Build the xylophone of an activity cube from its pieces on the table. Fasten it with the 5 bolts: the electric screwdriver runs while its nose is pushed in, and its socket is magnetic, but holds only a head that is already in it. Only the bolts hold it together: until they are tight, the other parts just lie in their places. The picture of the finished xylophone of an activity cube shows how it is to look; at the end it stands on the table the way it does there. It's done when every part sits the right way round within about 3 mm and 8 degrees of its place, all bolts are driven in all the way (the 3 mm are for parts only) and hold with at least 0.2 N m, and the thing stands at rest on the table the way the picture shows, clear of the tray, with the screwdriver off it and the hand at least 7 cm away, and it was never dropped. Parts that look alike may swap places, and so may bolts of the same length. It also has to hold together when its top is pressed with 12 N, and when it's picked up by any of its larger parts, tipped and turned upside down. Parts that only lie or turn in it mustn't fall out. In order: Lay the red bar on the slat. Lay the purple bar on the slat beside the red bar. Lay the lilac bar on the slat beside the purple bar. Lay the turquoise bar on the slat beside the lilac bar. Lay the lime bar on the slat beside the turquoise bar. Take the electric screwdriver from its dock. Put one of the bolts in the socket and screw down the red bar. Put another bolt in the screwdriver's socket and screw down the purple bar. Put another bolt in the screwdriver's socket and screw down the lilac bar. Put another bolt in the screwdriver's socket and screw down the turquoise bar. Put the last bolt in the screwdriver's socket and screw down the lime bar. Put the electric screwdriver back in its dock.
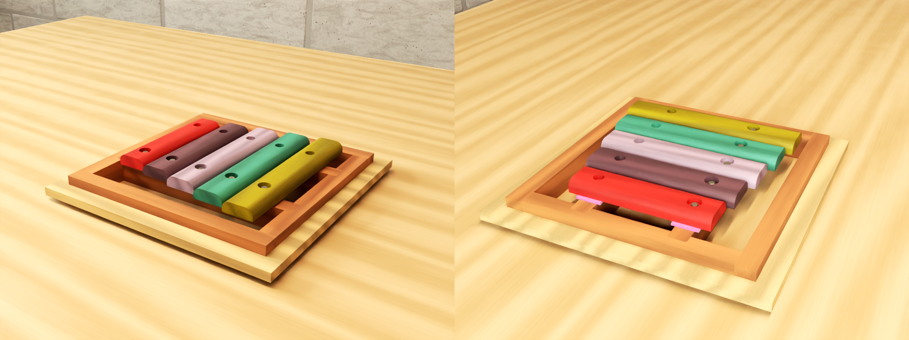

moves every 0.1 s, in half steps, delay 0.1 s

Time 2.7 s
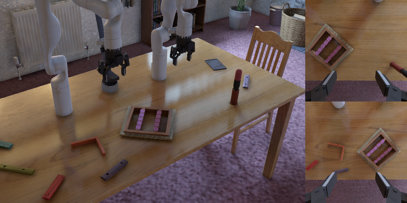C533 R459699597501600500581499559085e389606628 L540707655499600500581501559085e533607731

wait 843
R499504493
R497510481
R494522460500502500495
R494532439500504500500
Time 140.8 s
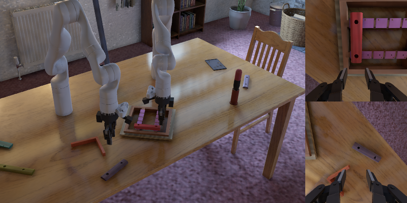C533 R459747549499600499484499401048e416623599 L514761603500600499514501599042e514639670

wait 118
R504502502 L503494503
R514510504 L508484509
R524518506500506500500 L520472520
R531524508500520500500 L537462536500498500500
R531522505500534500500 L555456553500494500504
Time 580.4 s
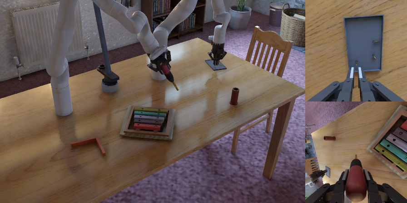C533 R520716649543587523422549460035e415610644 L609770778500600500598500521008e579627741

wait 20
L500502500
L500510500500502500500
L500518500500504500500
L500522500500504500500
L500520500500504500500
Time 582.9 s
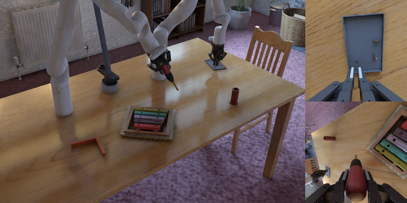C533 R520716649543587523422549460035e415610644 L609773778500600500598500519008e582629742

L500518500
L503514500
L500510500
L500508500
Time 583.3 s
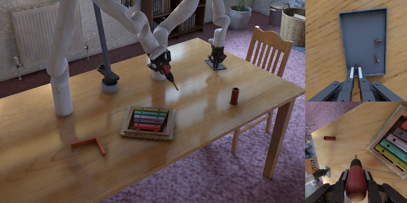C533 R520716649543587523422549460035e415610644 L610776778499600500598501518008e584631743

hold
L500504500
L500504500500500500495
hold
hold
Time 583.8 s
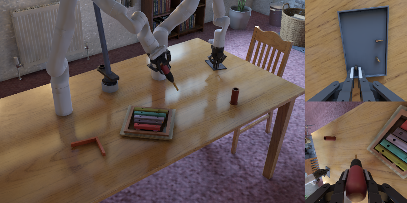C533 R520716649543587523422549460035e415610644 L609777778500600500598500518008e584631743

hold
hold
hold
L500504500
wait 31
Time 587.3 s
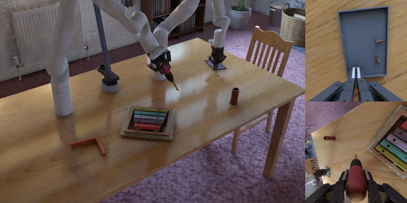C533 R520716649543587523422549460035e415610644 L609777778500600500598500518001e584631743

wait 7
R500498500499498498500 L500502500
R500498500499496498500 L500488500
R500496500497492497500 L499470498500502500500
R500498500493486495500 L495442494498512501500
R500498500492482494500 L484430488497526505500
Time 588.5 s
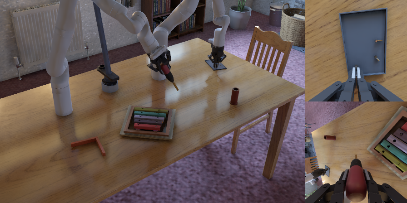C533 R520716649543587523425549456035e415610644 L609772778499600500599501517001e579627741

R499498498488478492500 L473436478494544508500
R499496498486474491500 L462452469492560509500
R498496501485470492500 L454466463491566511500
R500496500486472493500 L452476460488566511500
